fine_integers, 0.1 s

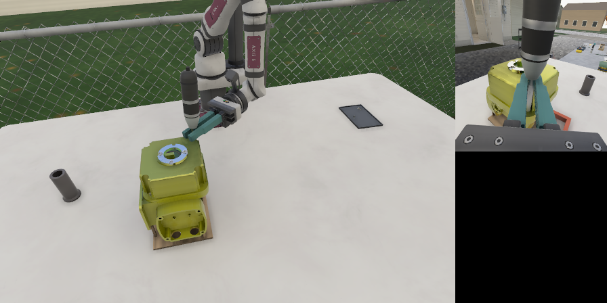R 380 -116 206, 57 -82 -8, -82 -57 -3, 10. Camera 866 -125 561, -74 15 -65, 22 97 -4
37973,-11586,20551,17133,-9275,16086,971

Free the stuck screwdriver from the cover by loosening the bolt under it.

37811,-11600,20610,17097,-9262,16026,0
